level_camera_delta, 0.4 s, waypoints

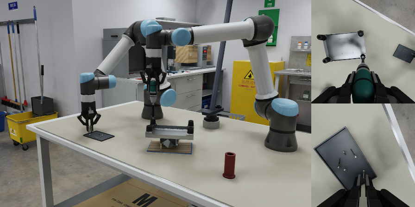R -358 457 1437, 1 100 0, -93 1 -36, 8. L -11 218 1344, -1 100 0, -97 -1 24, 35. Camera 503, 0 22 98, 100 0 0

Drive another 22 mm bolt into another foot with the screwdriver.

R498506502500501500501 L500502500500501501490
